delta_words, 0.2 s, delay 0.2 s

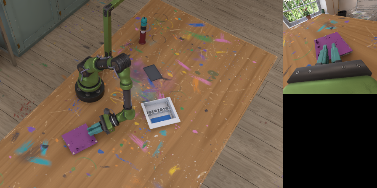R -168 1598 903, -89 33 -32, -34 2 94, 15. Camera 1657, 5 81 59, 100 -6 0

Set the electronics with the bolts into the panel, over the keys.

R left 22 up 8 near 33 tipaway 11 ccw 5 tipright 25 open 6
